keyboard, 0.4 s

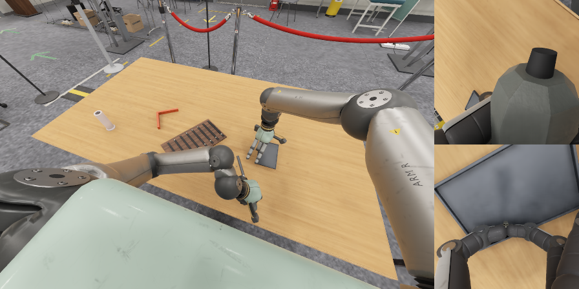R 231 634 416, 6 99 -11, -65 -5 -76, 0, tips 0 -9 128, 23 97 134, 0 6 130, -23 99 132. L 162 591 164, 56 82 10, -81 57 -13, 0, tips 0 4 140, 23 33 49, 0 18 74, -23 33 49. Base. Head 20 55. Camera 637, 0 82 57, 100 0 0

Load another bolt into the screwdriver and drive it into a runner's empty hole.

R> a4 r15 w3 e1 index 0 -3 3 middle 0 -1 -1 ring 0 -5 5
